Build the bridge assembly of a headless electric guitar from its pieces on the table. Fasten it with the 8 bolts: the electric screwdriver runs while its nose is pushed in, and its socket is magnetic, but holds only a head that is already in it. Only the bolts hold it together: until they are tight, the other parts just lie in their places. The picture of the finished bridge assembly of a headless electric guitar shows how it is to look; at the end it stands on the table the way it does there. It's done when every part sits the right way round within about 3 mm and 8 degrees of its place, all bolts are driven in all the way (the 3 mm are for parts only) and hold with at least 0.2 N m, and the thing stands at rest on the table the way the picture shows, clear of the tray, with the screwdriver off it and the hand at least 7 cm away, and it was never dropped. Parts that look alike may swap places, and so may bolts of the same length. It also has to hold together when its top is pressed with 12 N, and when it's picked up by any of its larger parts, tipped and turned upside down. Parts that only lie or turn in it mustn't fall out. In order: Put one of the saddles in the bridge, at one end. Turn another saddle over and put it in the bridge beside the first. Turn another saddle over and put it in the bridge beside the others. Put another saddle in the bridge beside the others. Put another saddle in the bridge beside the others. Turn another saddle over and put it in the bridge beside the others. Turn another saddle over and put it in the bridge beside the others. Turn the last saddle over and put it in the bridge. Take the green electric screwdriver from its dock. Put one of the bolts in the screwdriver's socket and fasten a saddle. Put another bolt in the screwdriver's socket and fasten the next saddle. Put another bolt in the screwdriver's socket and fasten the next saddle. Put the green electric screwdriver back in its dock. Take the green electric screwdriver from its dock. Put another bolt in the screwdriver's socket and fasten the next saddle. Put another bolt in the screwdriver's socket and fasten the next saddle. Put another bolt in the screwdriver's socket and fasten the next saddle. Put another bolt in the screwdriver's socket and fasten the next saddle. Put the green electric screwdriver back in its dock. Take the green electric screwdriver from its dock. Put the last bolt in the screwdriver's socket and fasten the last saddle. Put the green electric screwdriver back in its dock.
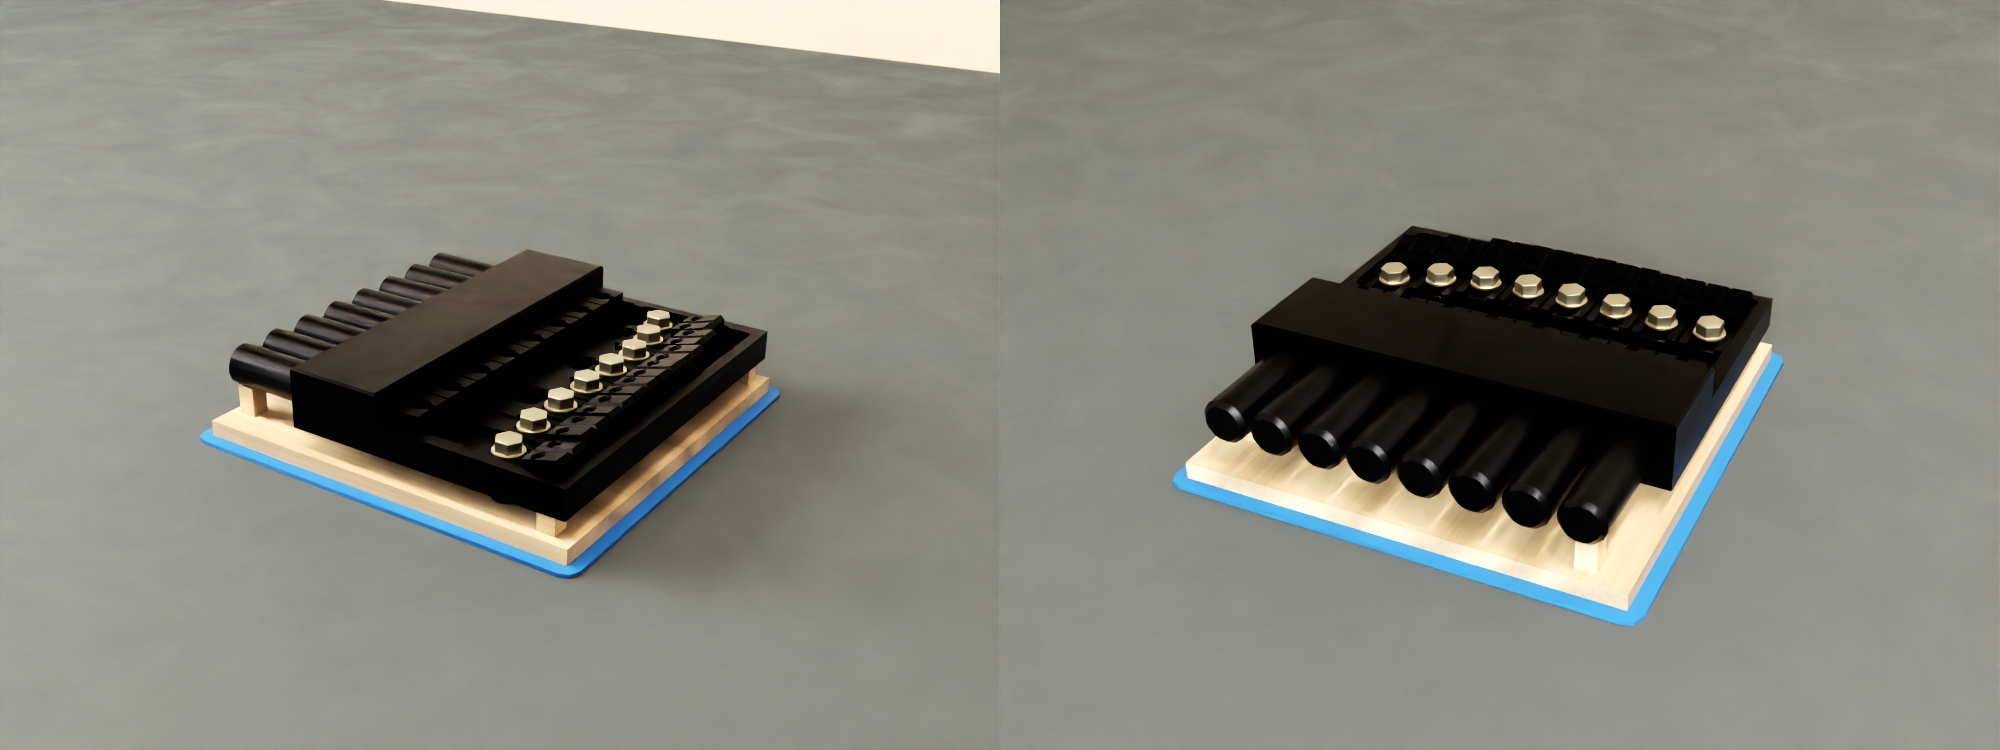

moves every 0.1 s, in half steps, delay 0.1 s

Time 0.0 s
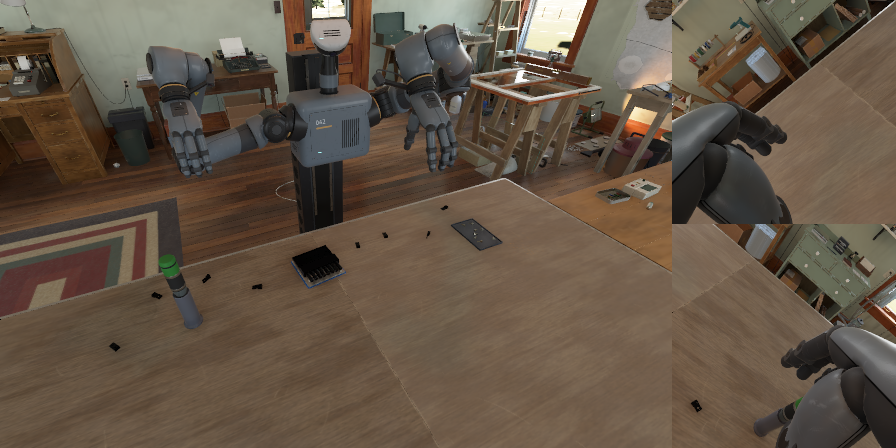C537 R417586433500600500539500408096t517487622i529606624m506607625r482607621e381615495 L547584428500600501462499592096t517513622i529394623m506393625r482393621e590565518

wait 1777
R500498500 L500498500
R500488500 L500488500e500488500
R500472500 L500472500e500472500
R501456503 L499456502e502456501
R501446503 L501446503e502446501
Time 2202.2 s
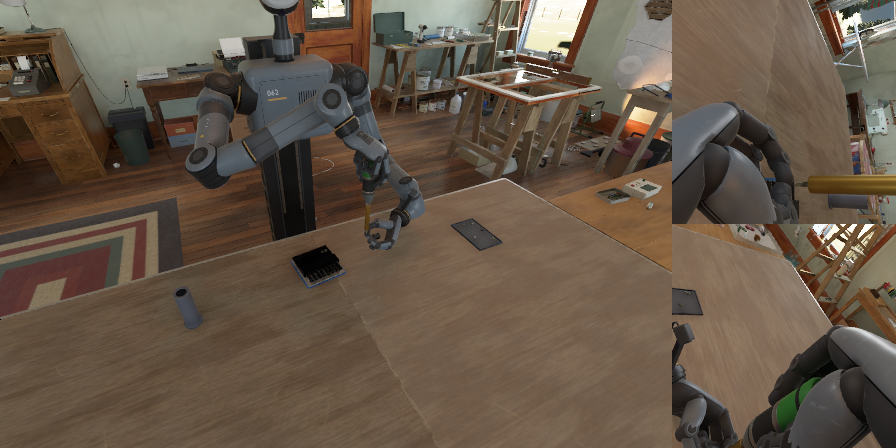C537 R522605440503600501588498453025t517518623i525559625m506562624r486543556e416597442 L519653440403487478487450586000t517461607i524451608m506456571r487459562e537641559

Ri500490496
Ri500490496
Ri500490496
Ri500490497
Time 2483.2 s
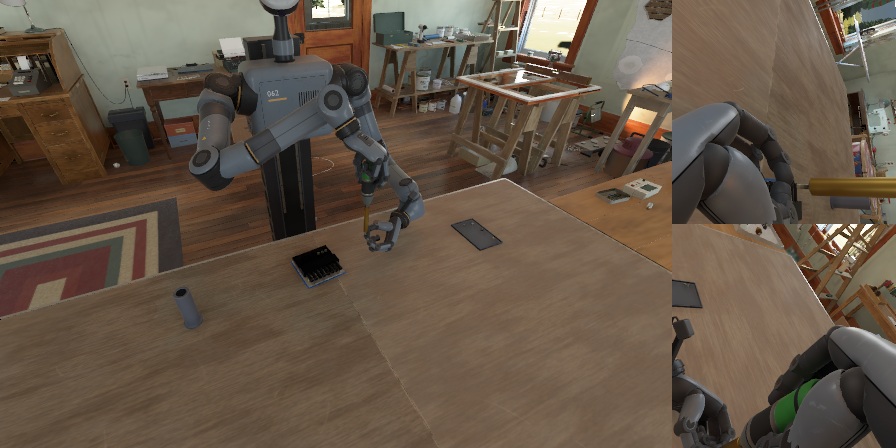C537 R522607439500600500588500453026t517517624i525559625m506561624r486543556e418599443 L519655439403487478487450586000t517461607i524450609m506456571r487459562e537642559

hold
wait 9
L505502502t501500500i500499500r500500501
L514504504t500504500i500493500m500500502r500500503
L527506508t500507501i501489500m500500504r500501504
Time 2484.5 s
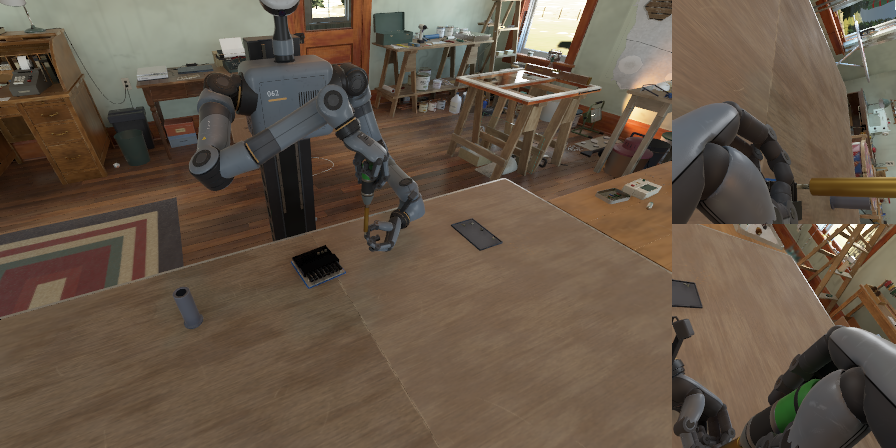C537 R522607439500600500588499453026t517517624i525559625m506561624r486543556e418599443 L519655439403487478487450586000t517461607i524450609m506456571r487459563e537642559

L539508511t500507500
R486504502500494500500 L551510514
R470512504500486500500 L559508515
R450520504500478500500 L551506514501504494500
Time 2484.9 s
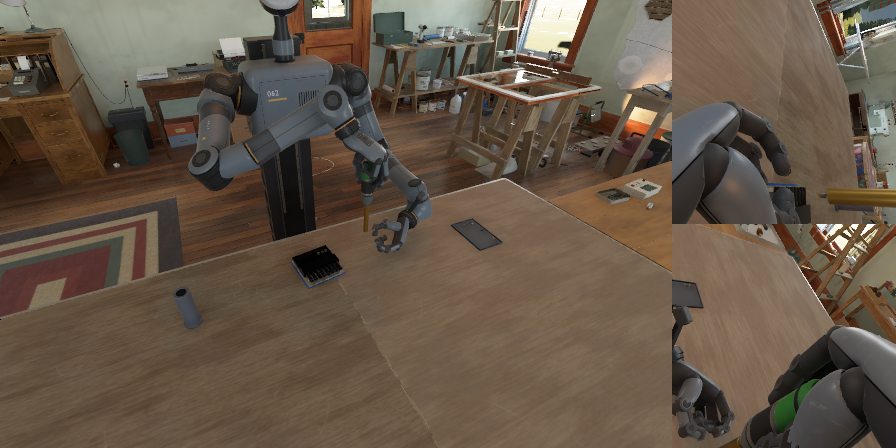C537 R521607439500600500589500455026t517517624i525559625m506561624r486543556e416600443 L527656441403487478487450586004t517468608i525440609m506456575r487460566e540641558

R435526504500470500500 L536504514503510488500
R428528505500468500500 L533502515504518482500
R427528507502468501500 L541504516504522476500
R431530509501466503500 L549506517501524472500
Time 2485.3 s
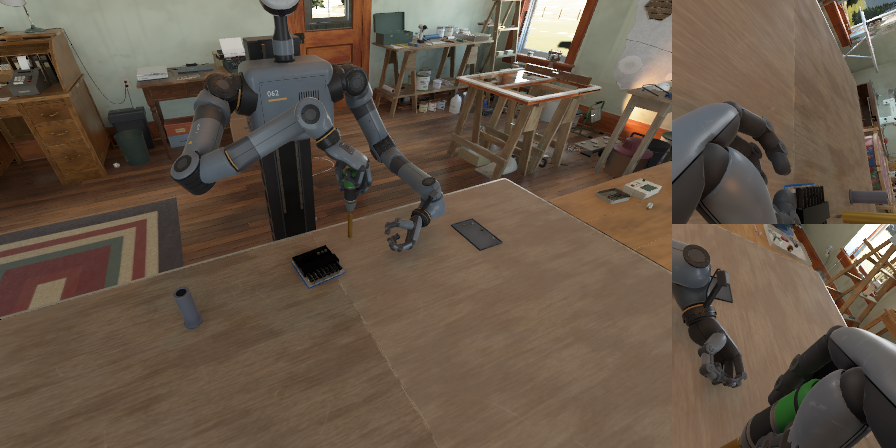C537 R508613440501600499596499473026t517517624i525559625m506561624r486543556e402604446 L536658444401495484489450586005t517469607i525439609m506456575r487460566e546638557

R431530507499466502500 L551506518501526472500
R431528507500468500500 L549504517501526472500
R429528508502468501500 L545502518500526471500
R437524509502472501500 L543504517498524471500
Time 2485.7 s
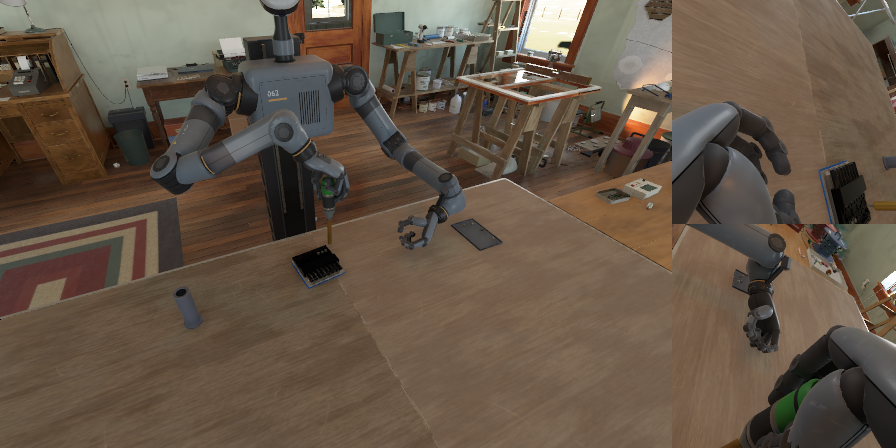C537 R493619442501600499600499497026t517517624i525559625m506561624r486543556e385606451 L547660449401516503495451587005t517469607i525439609m506456575r487460566e556631551

R451518507502478501500 L546506516496524470500
R472516505502486501500 L547506518495526472500
R490520502 L547504518494526473500
R497520501499500502500 L545502518492526473500
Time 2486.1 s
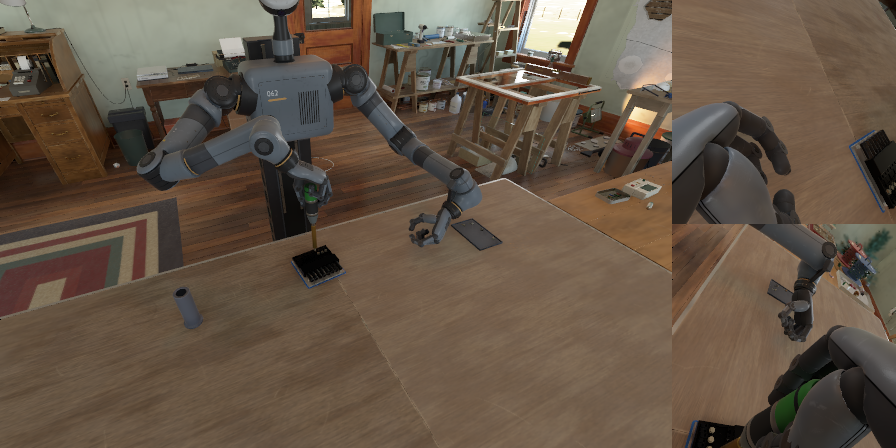C537 R482624444501600500599499514026t517517624i525559625m506561624r486543556e376606456 L556662453409537520501454589005t517469607i525439609m506456575r487460566e562626546

R500514500 L544504519492526473500
R499504502 L543504521490526474500
L544504519487524475500
L543506521487524475500
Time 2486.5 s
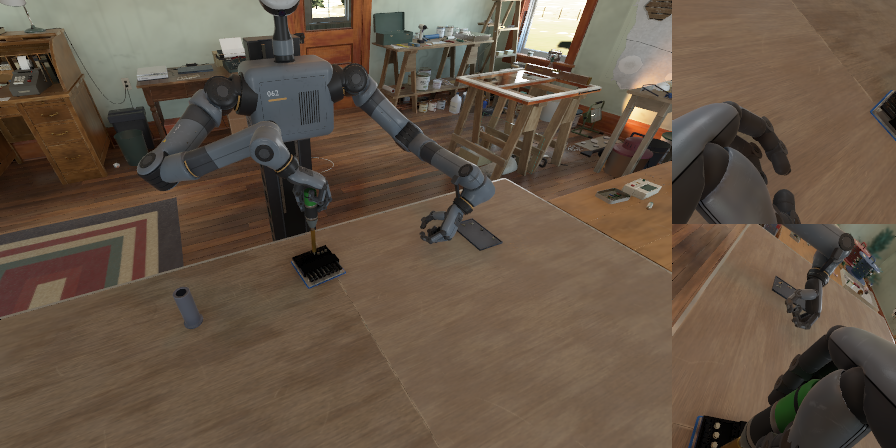C537 R482628444500600500599500514026t517517624i525559625m506561624r486543556e375607457 L566663457423555533509458591005t517469607i525439609m506456575r487460566e566621544

R500498500 L540506522487526475500
L540506522486526476500
L541506520485524476500
L541506520484524477500
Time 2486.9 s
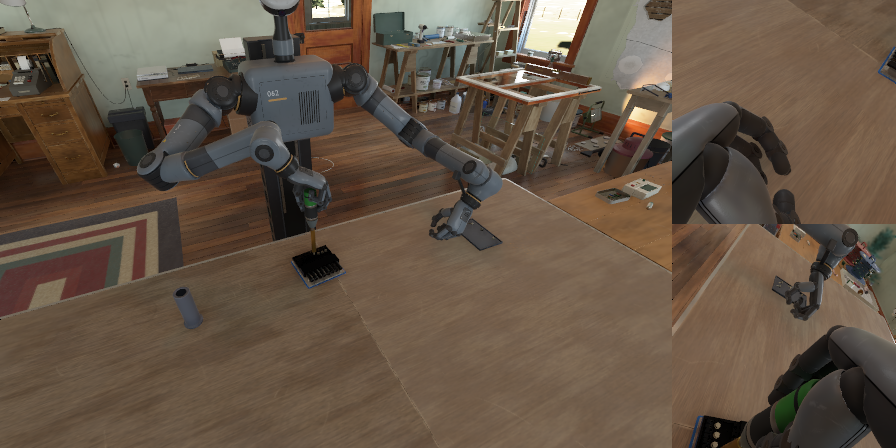C537 R482628444500600500599500514026t517517624i525559625m506561624r486543556e375607457 L576665462442571539519465592005t517469607i525439609m506456575r487460566e569618544

L542506523481526478500
L544506524481526478500
L544506524481524478500
L541506525479524482500
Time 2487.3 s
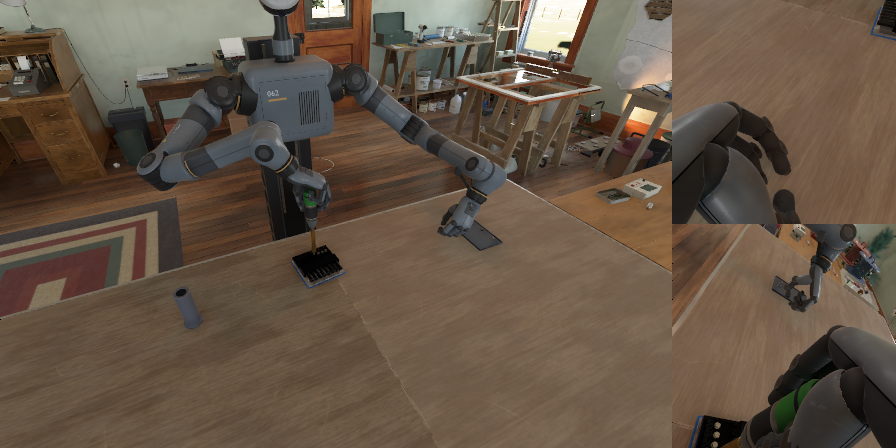C537 R482628444500600500599500514026t517517624i525559625m506561624r486543556e375607457 L586668467462585537531474591005t517469607i525439609m506456575r487460566e571616548

L541506527479526482500
L543508526477526483500
L544508524477524483500
L544508524476524485500
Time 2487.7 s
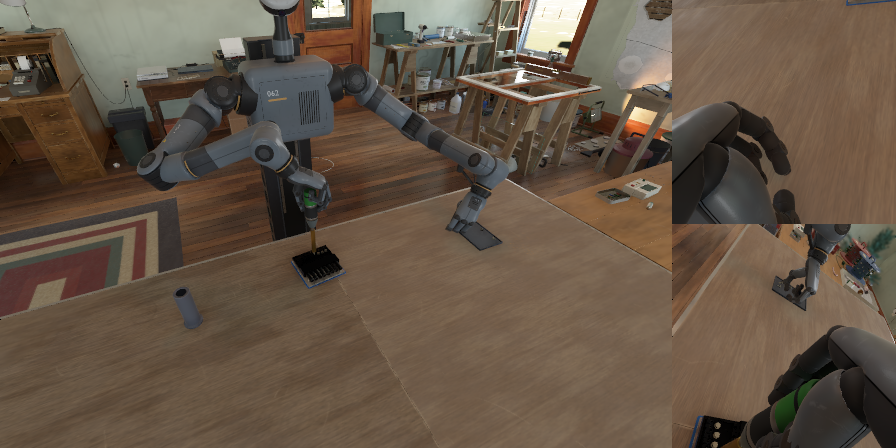C537 R482628444500600500599500514026t517517624i525559625m506561624r486543556e375607457 L595670473480594528545483588005t517469607i525439609m506456575r487460566e572614553

L543508526475526487500
L545508527475524487500
L547508527474524489500
L540506522480522491500
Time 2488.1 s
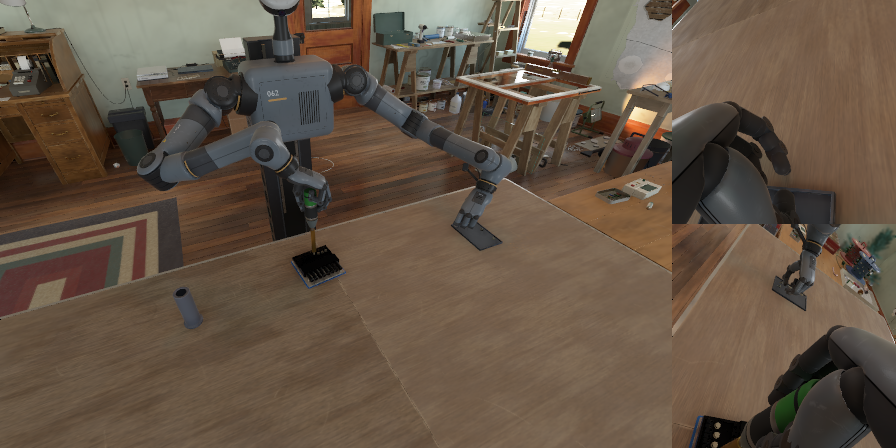C537 R482628444500600500599500514026t517517624i525559625m506561624r486543556e375607457 L606672477494599512559493581005t517469607i525439609m506456575r487460566e572614557

L532506516483516495500
L517504510491510496500
L505502504496504498500
hold
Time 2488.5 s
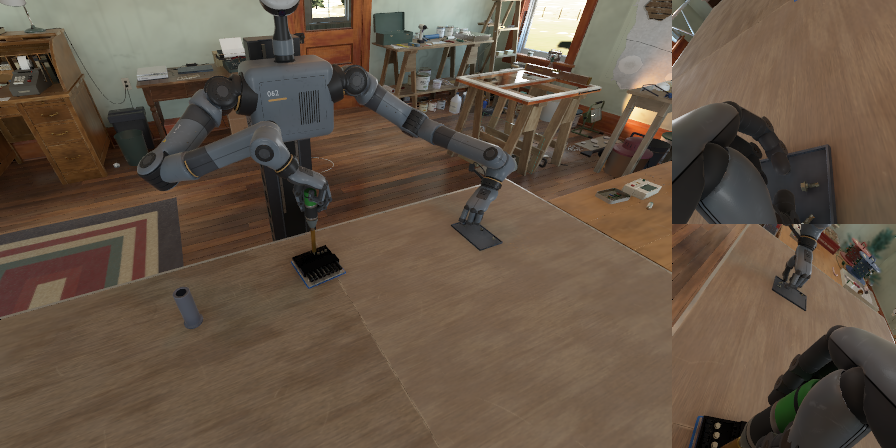C537 R482628444500600500599500514026t517517624i525559625m506561624r486543556e375607457 L613674481500600500568500573005t517469607i525439609m506456575r487460566e573614558

hold
hold
hold
hold
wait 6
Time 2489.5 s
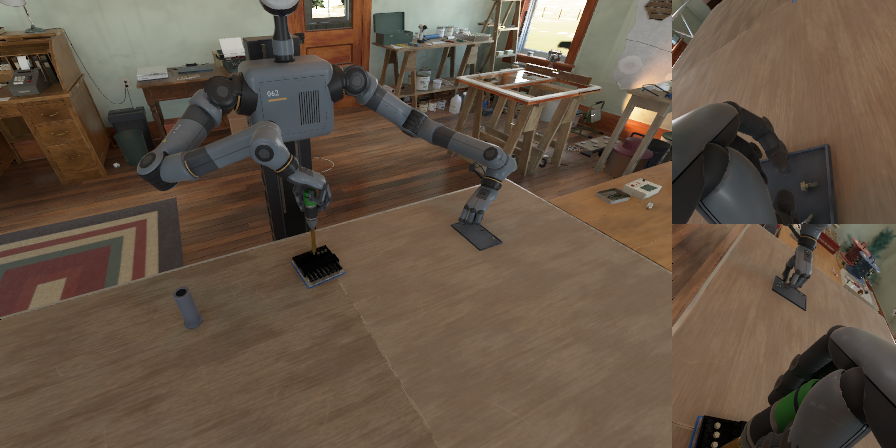C537 R482628444500600500599500514026t517517624i525559625m506561624r486543556e375607457 L613674481500600500568500573005t517469607i525439609m506456575r487460566e573614558

hold
hold
hold
hold
hold
hold
hold
hold
Ri499487495
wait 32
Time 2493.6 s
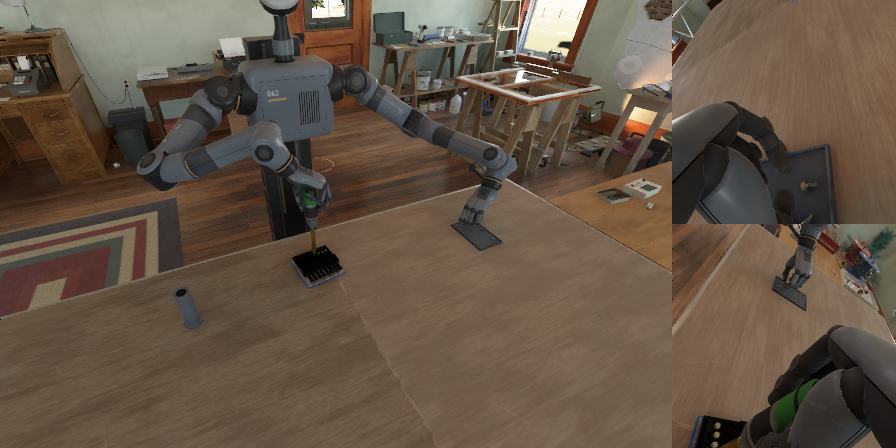C537 R482628444500600500599500514026t517517624i525559625m506561624r486543556e375607457 L613674481500600500568500573005t517469607i525439609m506456575r487460566e573614558

hold
hold
hold
hold
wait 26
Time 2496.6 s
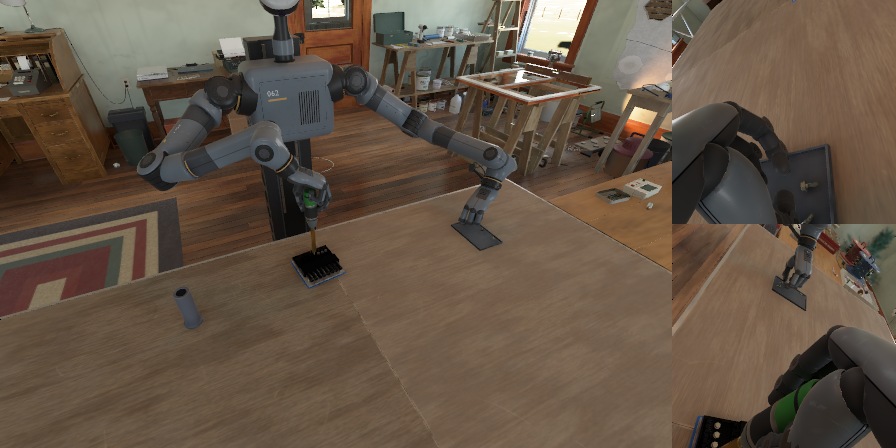C537 R482628444500600500599500514026t517517624i525559625m506561624r486543556e375607457 L613674481500600500568500573005t517469607i525439609m506456575r487460566e573614558

hold
hold
hold
hold
hold
hold
hold
hold
hold
hold
hold
hold
hold
hold
hold
Rm500483491
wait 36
R499500502
R500504504
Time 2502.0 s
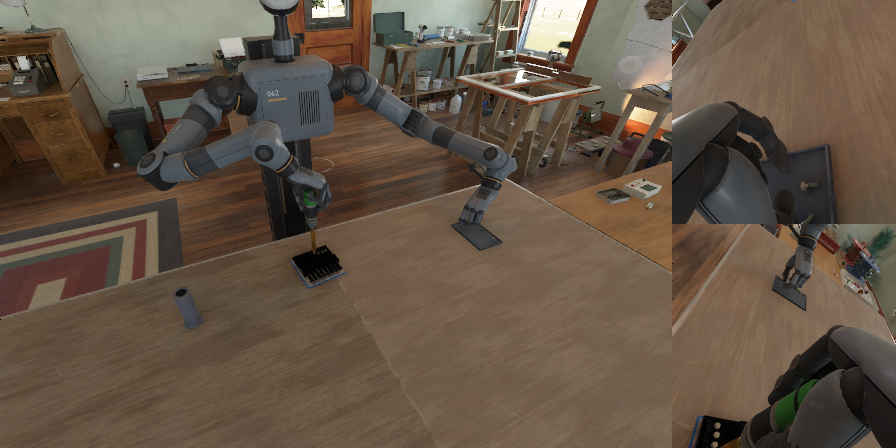C537 R482628444500600500599500514026t517517624i525559625m506560624r486543556e375607457 L613674481500600500568500573005t517469607i525439609m506456575r487460566e573614558

R498504504
R499502502
hold
R500500500
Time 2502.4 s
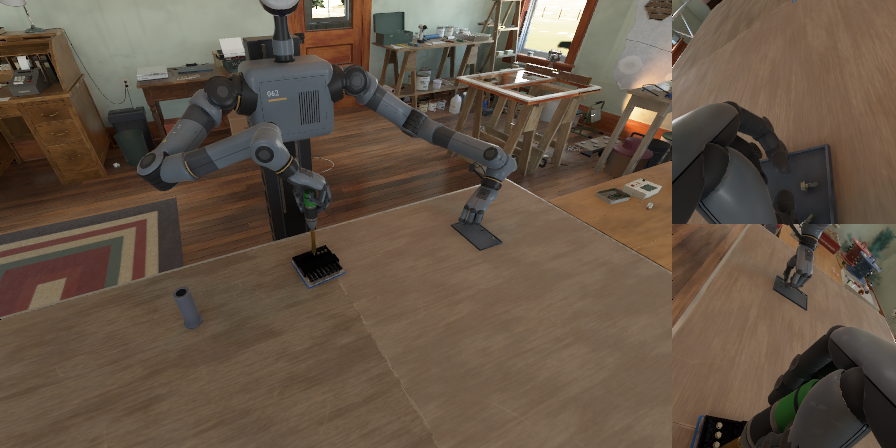C537 R482629444500600500599500514026t517517624i525559625m506560624r486543556e375607458 L613674481500600500568500573005t517469607i525439609m506456575r487460566e573614558

hold
R499500502
hold
hold
